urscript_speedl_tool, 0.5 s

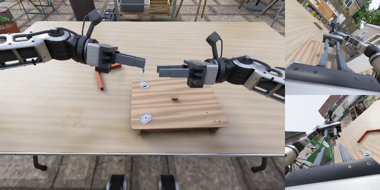R 54 236 268, -100 0 0, 0 50 87, 41. L -5 216 279, 98 18 -10, 0 -50 -86, 27. Base. Head 0 52. Camera 438, 0 79 62, 100 0 0

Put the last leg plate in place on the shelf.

speedl(in_tool([-0.001, 0.001, 0.036, 0.00, 0.00, 0.00]), a=5) # right
rq_move(159) # right
speedl(in_tool([0.000, 0.000, 0.000, 0.00, 0.00, 0.00]), a=5) # left
rq_move(254) # left
set_base([0.000, 0.000, 0.000])
set_head([0.00, 0.00])
